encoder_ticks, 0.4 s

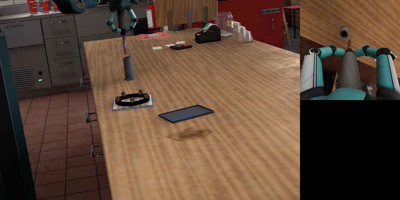R joints -72 38 75 28 -85 137, 201 529 972, 1 -1 -100, 49 -87 1, 25, tips 0 -23 136, 17 10 136, -17 10 136. Torso joints 744. Base. Camera 995 -1219 1194, -36 89 -27, 93 35 -11
1231,2484,2902,2363,1080,3612,25,0,-23,136,17,10,136,-17,10,136,744,0,0,2048

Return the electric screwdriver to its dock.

1212,2532,2777,2376,1156,3568,10,0,-7,124,2,-3,122,-2,-3,123,744,0,0,2048
